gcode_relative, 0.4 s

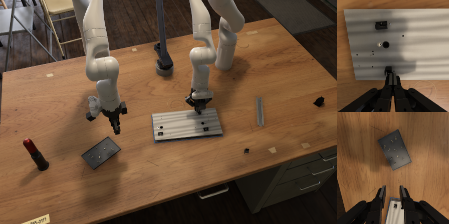R 431 -341 172, 0 0 -100, -100 0 0, 30. L 349 52 56, 1 0 -100, -20 -98 0, 0. Camera 1155 -357 1109, -60 20 -77, 31 95 0

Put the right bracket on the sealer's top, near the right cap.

T2 G91 G1 X-0.8 Y-0.7 Z-5.6 A0.1 B0.5 C0.0 S0.0
